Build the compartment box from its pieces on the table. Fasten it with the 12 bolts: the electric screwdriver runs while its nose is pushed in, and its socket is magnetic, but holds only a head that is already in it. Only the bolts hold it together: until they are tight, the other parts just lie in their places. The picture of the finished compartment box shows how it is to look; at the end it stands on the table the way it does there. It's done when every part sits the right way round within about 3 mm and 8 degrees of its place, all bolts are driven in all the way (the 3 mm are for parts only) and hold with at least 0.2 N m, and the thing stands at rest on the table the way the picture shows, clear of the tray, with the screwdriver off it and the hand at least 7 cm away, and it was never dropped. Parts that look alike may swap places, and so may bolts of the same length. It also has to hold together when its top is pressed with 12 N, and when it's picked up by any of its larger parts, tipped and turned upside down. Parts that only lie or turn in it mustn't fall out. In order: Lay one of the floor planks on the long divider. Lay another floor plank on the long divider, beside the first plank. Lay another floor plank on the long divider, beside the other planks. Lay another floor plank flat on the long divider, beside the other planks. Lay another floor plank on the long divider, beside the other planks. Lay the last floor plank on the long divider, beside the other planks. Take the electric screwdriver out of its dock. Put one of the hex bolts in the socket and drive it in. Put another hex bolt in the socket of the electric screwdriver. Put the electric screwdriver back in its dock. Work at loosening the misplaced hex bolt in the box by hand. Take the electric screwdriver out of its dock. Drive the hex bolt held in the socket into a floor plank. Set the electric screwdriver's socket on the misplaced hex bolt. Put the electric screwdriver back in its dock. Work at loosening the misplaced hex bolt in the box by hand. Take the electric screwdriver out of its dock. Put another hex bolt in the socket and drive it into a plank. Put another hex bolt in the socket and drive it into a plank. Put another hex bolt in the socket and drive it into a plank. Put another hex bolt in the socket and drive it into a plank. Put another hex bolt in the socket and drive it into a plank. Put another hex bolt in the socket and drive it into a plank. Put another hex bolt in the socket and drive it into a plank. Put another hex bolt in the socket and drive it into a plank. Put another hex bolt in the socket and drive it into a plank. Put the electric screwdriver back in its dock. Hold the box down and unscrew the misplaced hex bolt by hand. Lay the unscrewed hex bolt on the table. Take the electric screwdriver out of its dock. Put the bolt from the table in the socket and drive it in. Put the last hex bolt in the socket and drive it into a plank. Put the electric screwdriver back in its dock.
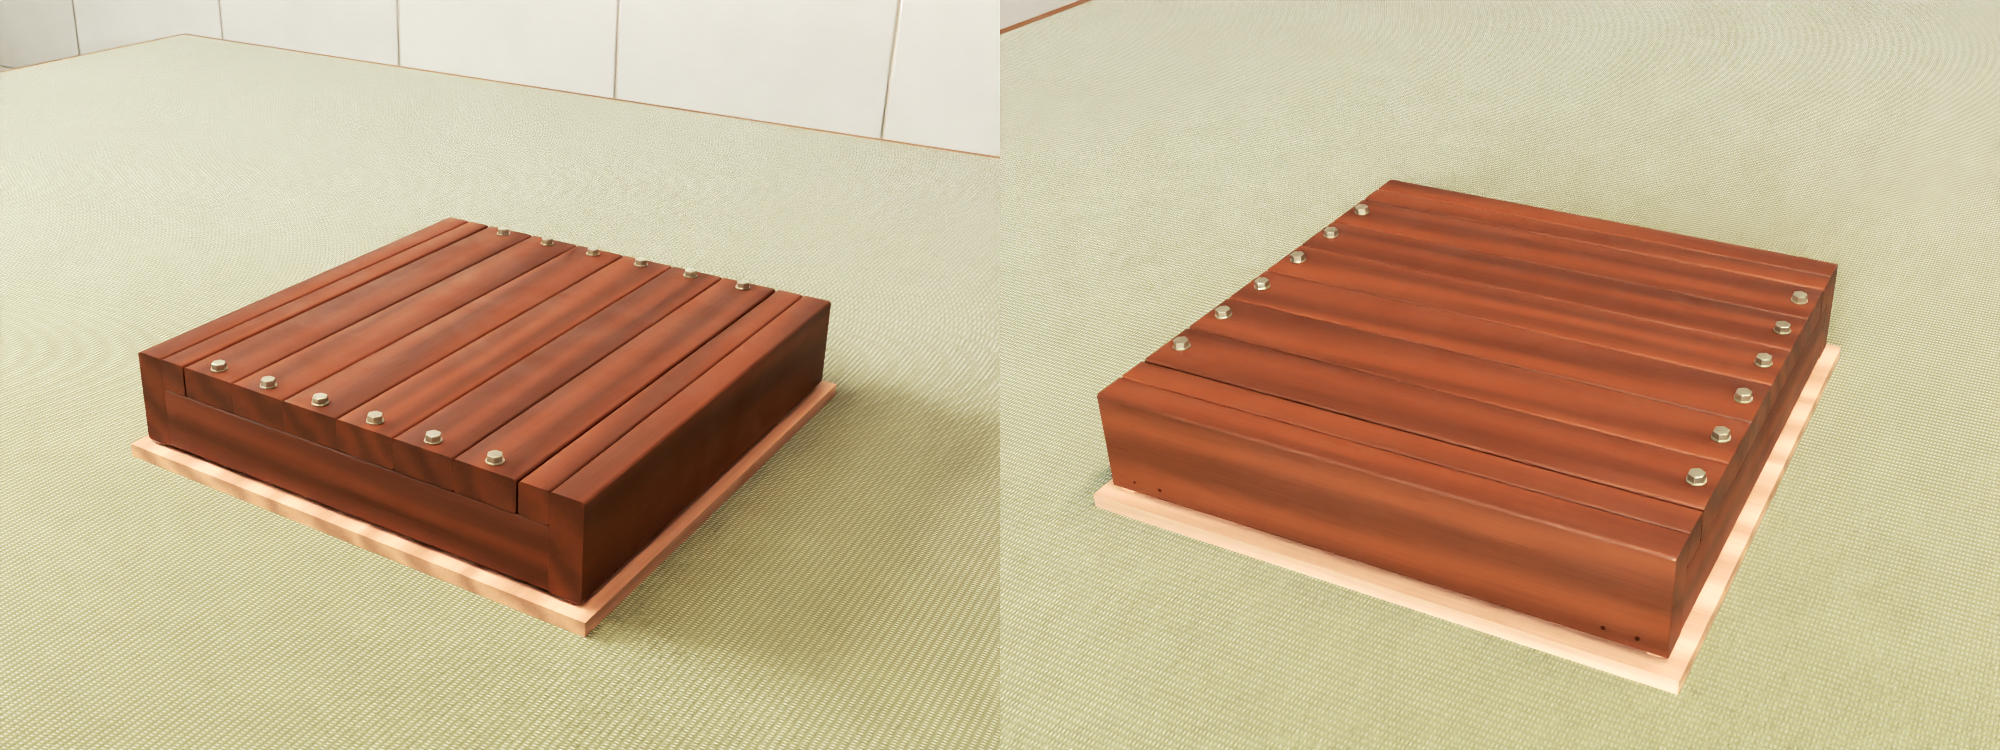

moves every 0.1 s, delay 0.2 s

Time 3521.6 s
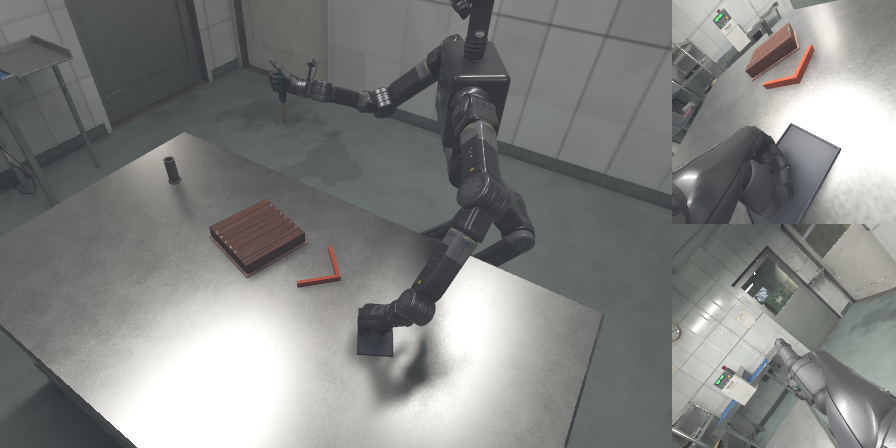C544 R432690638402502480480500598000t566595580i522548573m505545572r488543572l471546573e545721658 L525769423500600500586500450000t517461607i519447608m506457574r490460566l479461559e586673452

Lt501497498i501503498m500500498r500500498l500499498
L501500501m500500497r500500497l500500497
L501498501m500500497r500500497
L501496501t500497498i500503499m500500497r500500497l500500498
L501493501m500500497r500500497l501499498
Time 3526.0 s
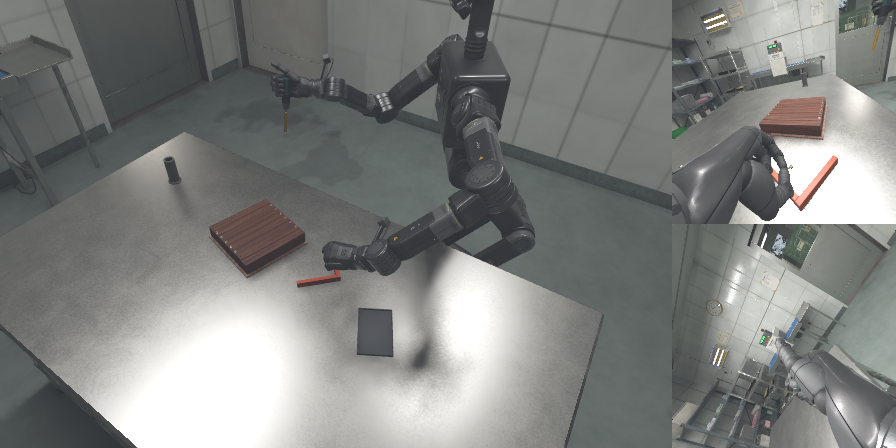C544 R443677603418484445443513581000t566595580i522548573m505545572r488543572l471546573e546723651 L499744467490588547594523477000t518460606i519448608m506456564r490458557l479459552e589665452

R507489477496491502500 L476490543515493502500
R507490477495491503500e497498494 L476491544514493502500
R508490477496491503500 L476491543514493502500
R508489478496491502500 L476489543514493502500
R508489477496491502500 L477489543514493502500
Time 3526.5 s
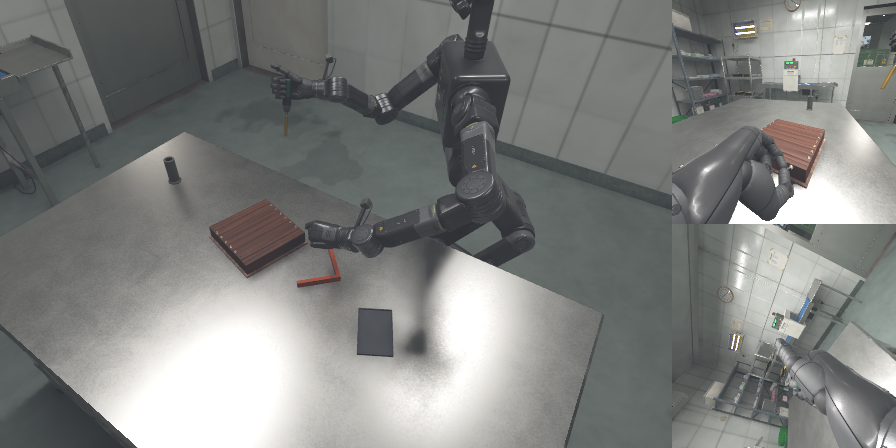C544 R447671589430474433429516568000t566595580i522548573m505545572r488543572l471546573e545723648 L484739492479571567595530498000t518460606i519448607m506456564r490458557l479459552e584673453

R507490478496491503500e497496493 L478490544514494502500
R506490477496490503500 L478491546514494502500
R506489477496490503500 L477491547514493502500
R506491478496491502500e494494495 L477491546514493501500
R507491479496492502500e492492500 L476491544514493501500
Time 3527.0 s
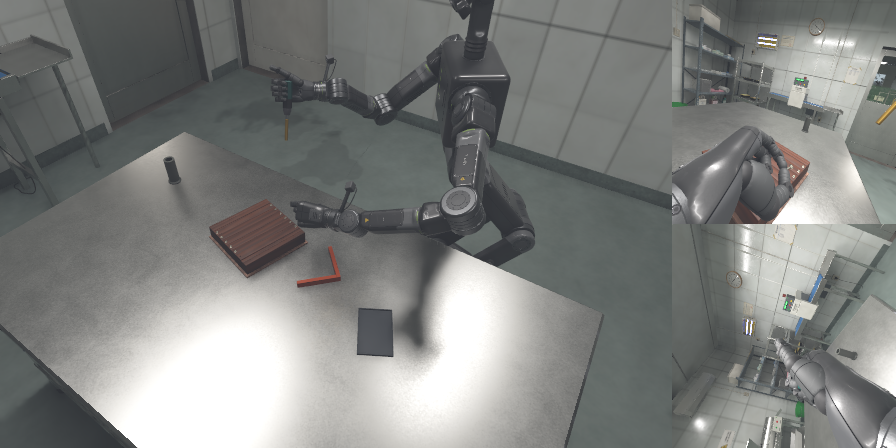C544 R451666576444466425418517554000t566595580i522548573m505545572r488543572l471546573e544721645 L471733515469551580593532516000t518460606i519448607m506456564r490458557l479459552e578687457

R506491480496492502500e492491500 L478492541513493502500
R505492482496492502500e493492500 L481495536511494502500
R505493485497493502500e493492500 L486495528509495502500
R504494487498495502500e494492500 L491495520506497501500
R503494490498496501500e494492501 L496496512503498500500
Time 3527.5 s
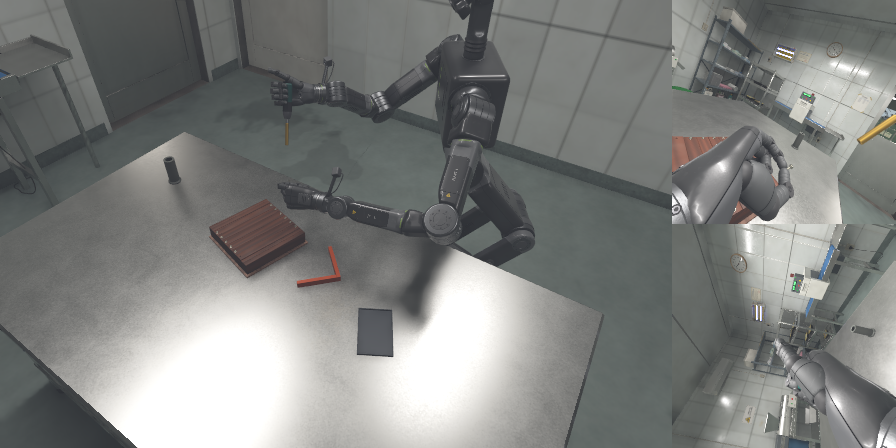C544 R454662565457458420410517540000t566595580i522548573m505545572r488543572l471546573e540718643 L459730536459531585590528533000t518460606i519448607m506456564r490458557l479459552e572711470

R503495492499497501500
R502497496500498500500i500500497e497496502 L501499502
R502498499500499500500
hold
hold
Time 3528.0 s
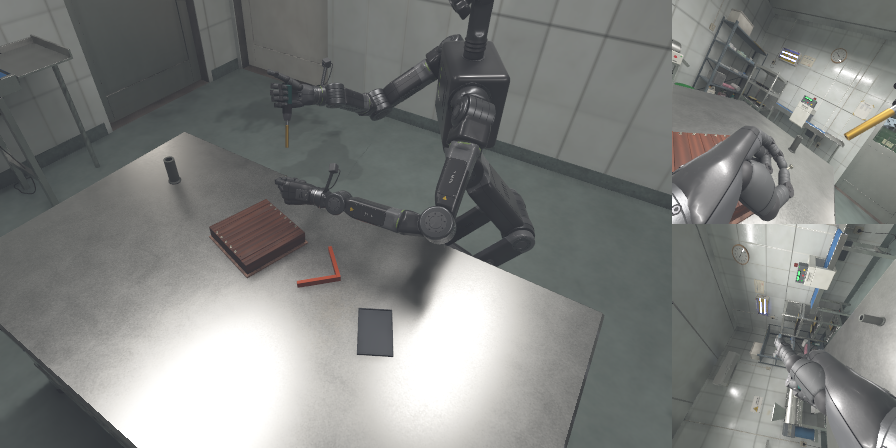C544 R455660560462456419408516534000t566595580i522547573m505545572r488543572l471546573e538715643 L457729540456528586589527537000t518460606i519448607m506456564r490458557l479459552e570718476

Ri501500497
hold
hold
hold
Ri500500497
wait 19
R501502497500499501500e499499500 L501498501
R499513489501496501500e499499499 L501497502
R497523481502494501500e501501494 L501496502
R497528478503493500500 L500495502
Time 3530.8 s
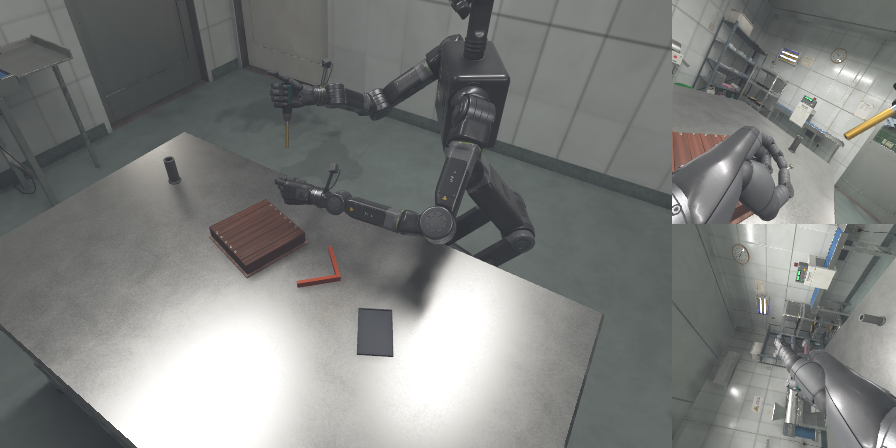C544 R455661560462455419407516534000t566595580i522547572m505545572r488543572l471546573e538715643 L457729540456528586589527537000t518460606i519448607m506456564r490458557l479459552e570718476

R498527479502494500500r500500497 L500495502
R499518487 L501495502
R501508494501499500500
R502501499
hold
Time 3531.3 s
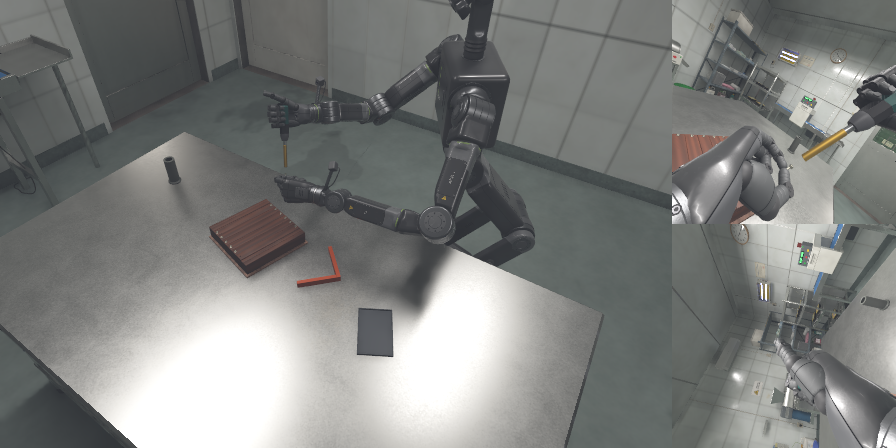C544 R453674550471457414404514525000t566595580i522547572m505545572r488543572l471546573e541718637 L457727540456528586589527537000t518460606i519448607m506456564r490458557l479459552e570718476

hold
R501498501
L501498501
hold
hold
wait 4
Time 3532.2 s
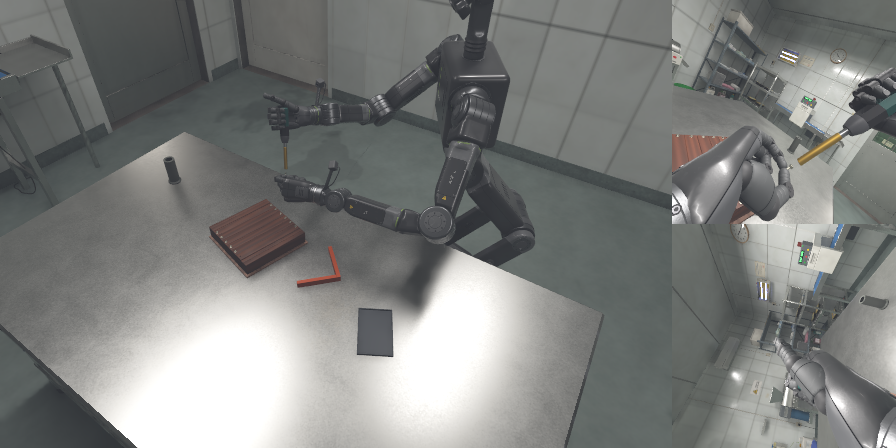C544 R453675549471458414404514525000t566595580i522547572m505545572r488543572l471546573e541718637 L457727541456528586589527537000t518460606i519448607m506456564r490458557l479459552e570718476

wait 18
L502498501
L502496502
L502495503
L502494504500501500500
L502494504
L501495503
L501497502
hold
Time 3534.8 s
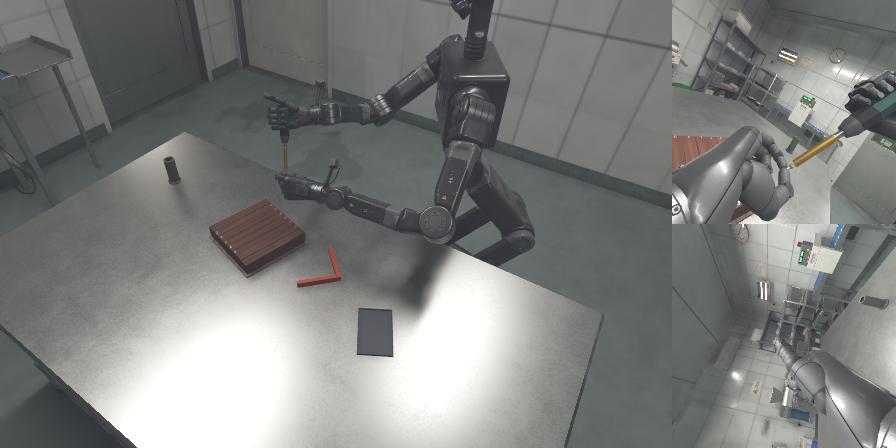C544 R453675549471458414404514525000t566595580i522547572m505545572r488543572l471546573e541718637 L457725542457528586589527536000t518460606i519448607m506456564r490458557l479459552e569717476

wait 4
L501498501
L501496501
L501495501
L501496501
L501497502
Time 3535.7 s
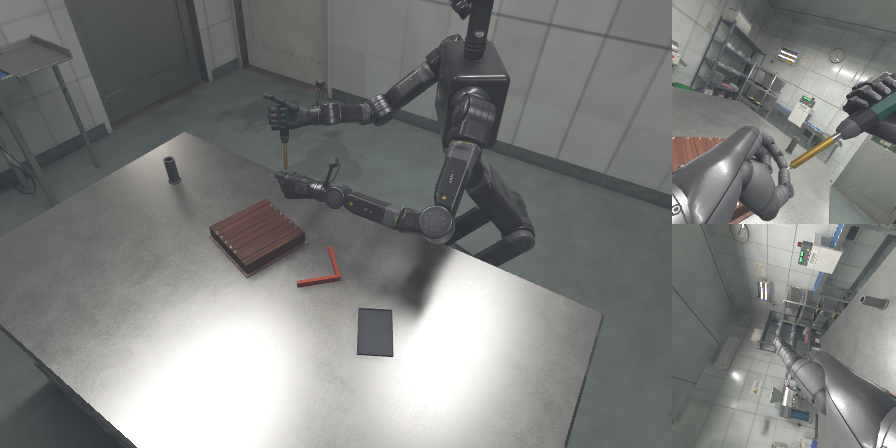C544 R453675549471458414404514525000t566595580i522547572m505545572r488543572l471546573e541718637 L457724542457528586589527536000t518460606i519448607m506456564r490458557l479459552e569717475

hold
L502498501
L502499500
L501501499
L501504498
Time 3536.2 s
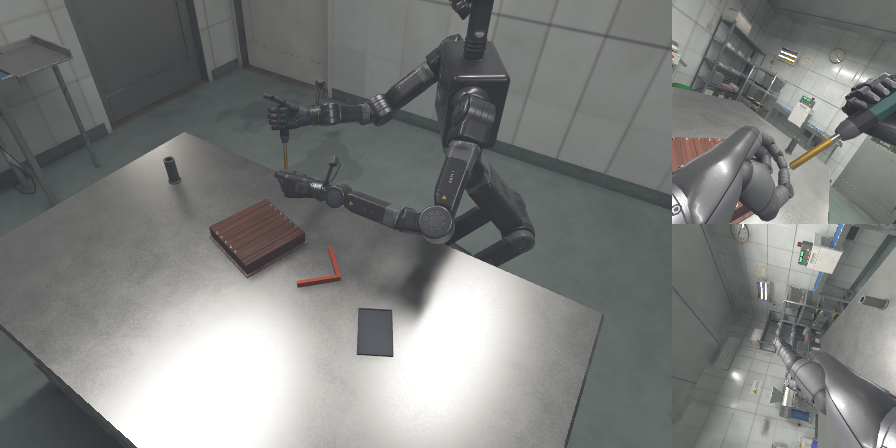C544 R453675549471458414404514525000t566595580i522547572m505545572r488543572l471546573e541718637 L457724542457528586589527536000t517461606i519448607m506456564r490458557l479459552e569717475

L501507497
L501509496
L501510496
L502508497
L502505499t500497498i500502499
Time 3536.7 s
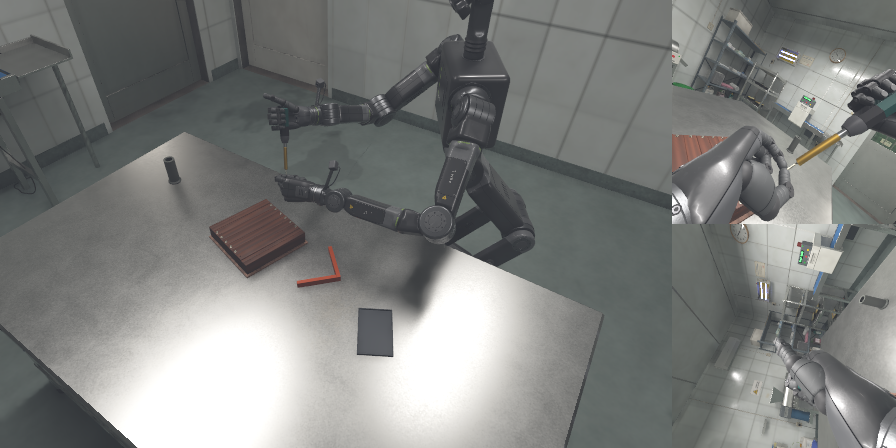C544 R453675549471458414404514525000t565595580i522547572m505545572r488543572l471546573e541718637 L457726541457528586589527536000t518461606i519448607m506456564r490458557l479459552e570717475

L501501500
Lt500497499
hold
hold
hold
L501499501
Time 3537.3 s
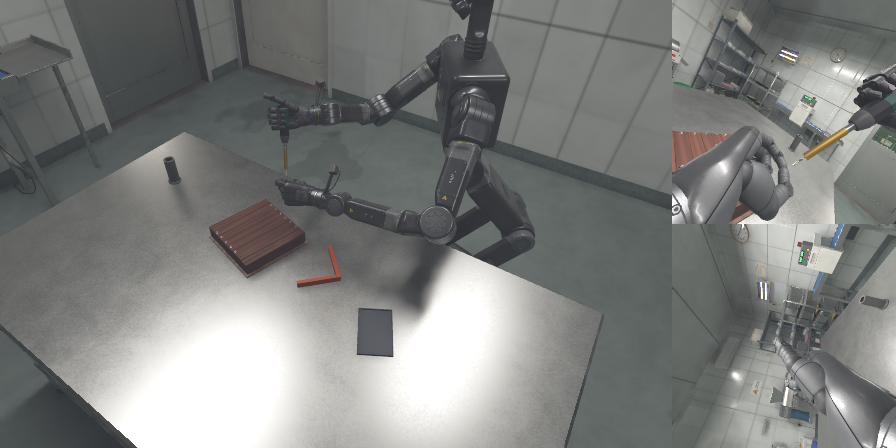C544 R453675549471458414404514525000t565595580i522547572m505545572r488543572l471546573e541718637 L457729539457528586589527536000t518459606i519449607m506456564r490458557l479459552e570717475

hold
hold
hold
hold
hold
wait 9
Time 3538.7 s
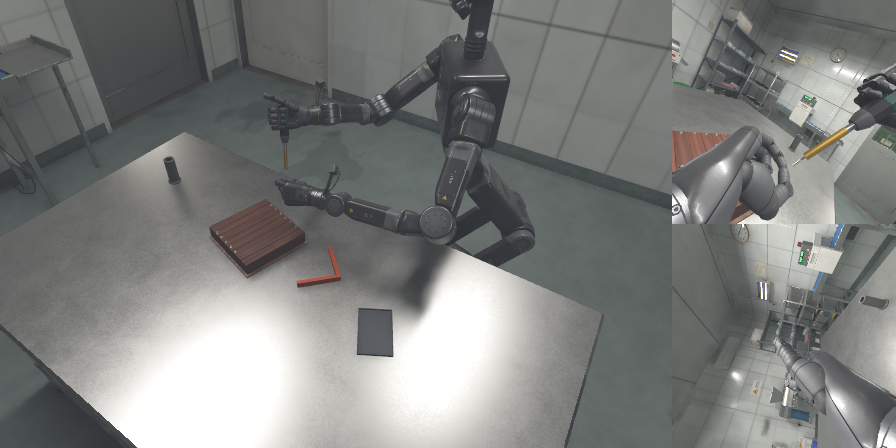C544 R453675549471458414404514525000t565595580i522547572m505545572r488543572l471546573e541718637 L457730539457528586589527536000t518459606i519449607m506456564r490458557l479459552e570717475

hold
hold
hold
hold
hold
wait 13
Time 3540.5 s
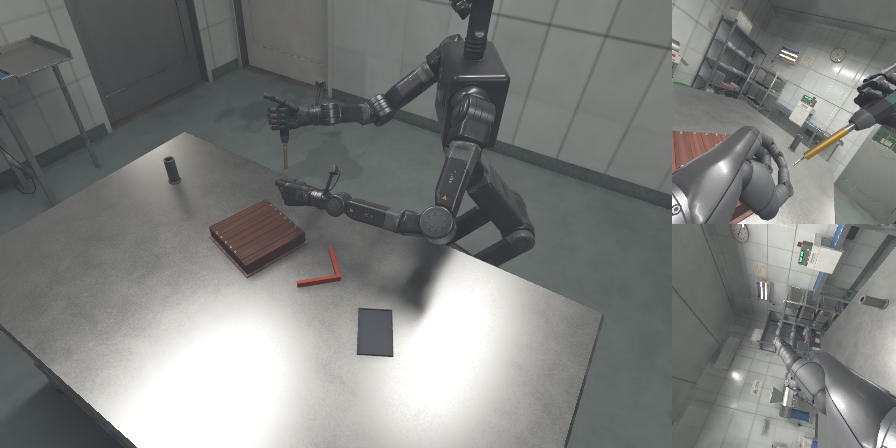C544 R453675549471458414404514525000t565595580i522547572m505545572r488543572l471546573e541718637 L457730539457528586589527536000t518459606i519449607m506456564r490458557l479459552e570717475

hold
hold
hold
hold
hold
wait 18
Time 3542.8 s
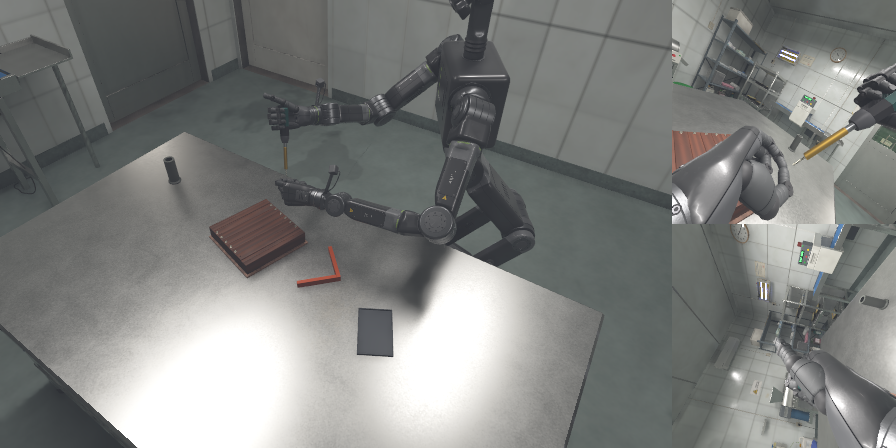C544 R453675549471458414404514525000t565595580i522547572m505545572r488543572l471546573e541718637 L457730539457528586589527536000t518459606i519449607m506456564r490458557l479459552e570717475

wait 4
R501493504
R501485508
R501480510
R501482510
R501486507
hold
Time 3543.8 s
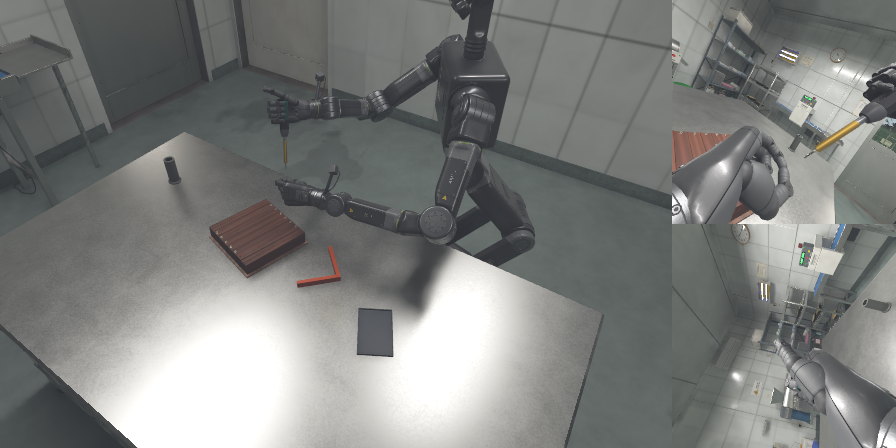C544 R453670552471458414404514526000t565595580i522547572m505545572r488543572l471546573e539716640 L457730539457528586589527536000t518459606i519449607m506456564r490458557l479459552e570717475

R501496501
R502498501
hold
hold
R501498501
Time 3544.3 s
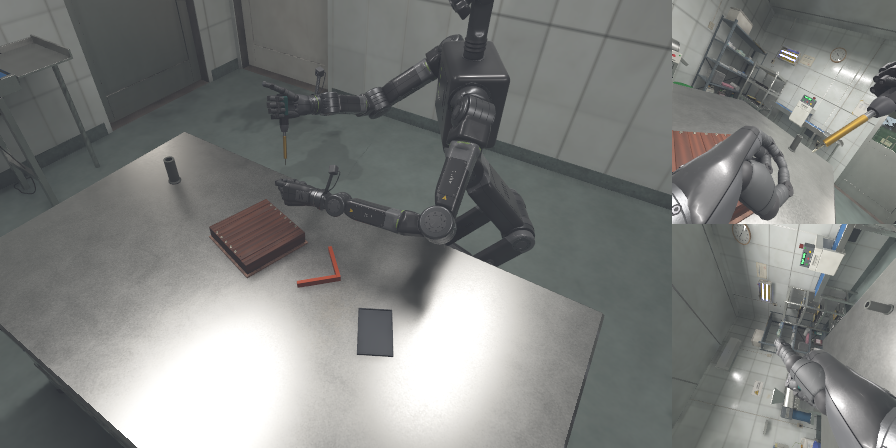C544 R453667553471458414404514525000t565595580i522547572m505545572r488543572l471546573e537713643 L457730539457528586589527536000t518459606i519449607m506456564r490458557l479459552e570717475

B500499504
B501498510
B501497518
B501497526
B502495533
B503494540
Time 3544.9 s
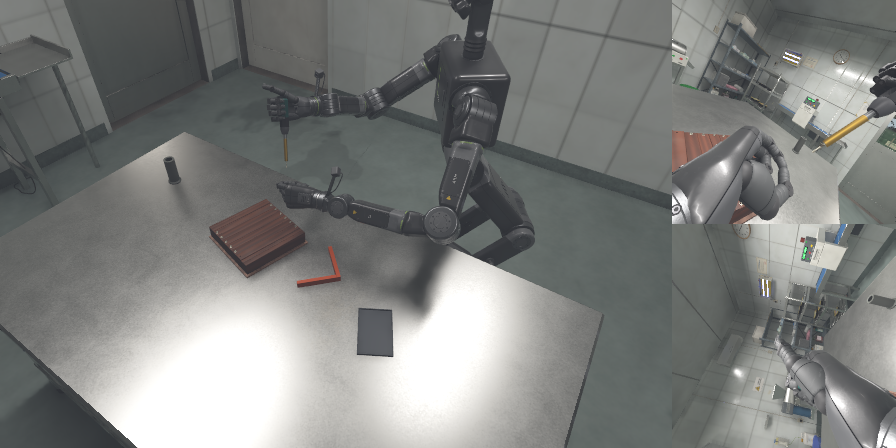C544 R454667549474458413403514522000t565595580i522547572m505545572r488543572l471546573e535714641 L459730535454528584588527539000t518459606i519449607m506456564r490458557l479459552e573717475

B503493547
B503492553
B504491559
Rr500500497 B504491564
B505490569
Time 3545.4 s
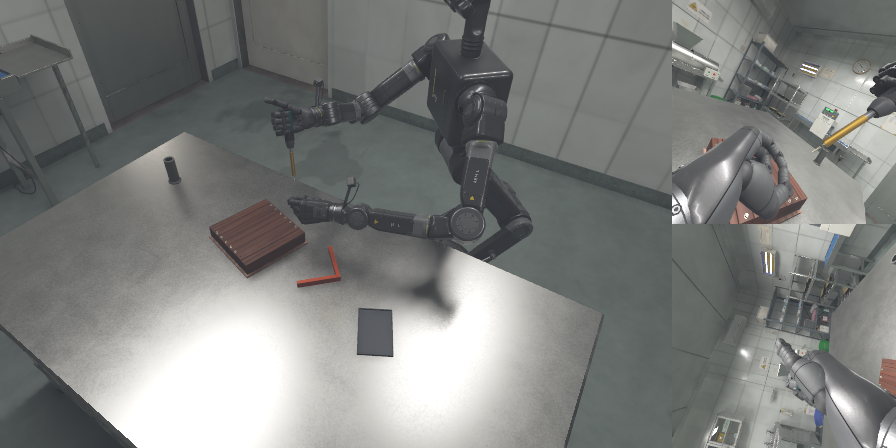C544 R462667527489458410401514505000t565595580i522547572m505545572r488543572l471546573e527714633 L469730514440528575580527554000t518459606i519449607m506456564r490458557l479459552e590717475

B505489573
Ri500500497 B505488577
B505488581
B505488581
B506488583
